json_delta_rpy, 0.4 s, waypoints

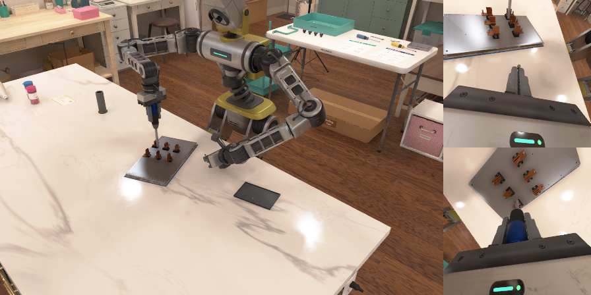R 395 -116 924, 0 2 -100, 100 -5 0, 31. L 360 153 822, -8 -85 -52, -100 9 0, 2. Base. Camera 1246 1035 1683, -62 -56 -54, -67 74 0

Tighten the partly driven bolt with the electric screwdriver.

{"right": {"position": {"x": 0.0, "y": -0.1, "z": 2.2}, "rotation": {"roll": 0.2, "pitch": 0.1, "yaw": 0.0}, "grip": 0.00}, "left": {"position": {"x": 0.4, "y": 0.4, "z": -0.4}, "rotation": {"roll": 0.0, "pitch": 0.1, "yaw": 0.1}, "grip": 0.00}, "base": {"forward": 0.1, "left": -0.1, "turn_left": 0.0}}
